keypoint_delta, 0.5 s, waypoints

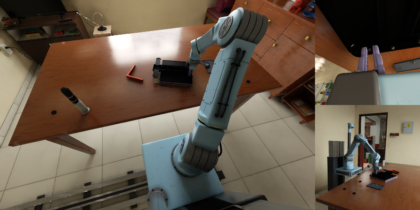R 226 570 621, 0 100 -2, 13 2 99, 12. Base. Camera 630, 0 84 54, 100 0 0

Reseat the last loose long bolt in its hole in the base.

R500501500
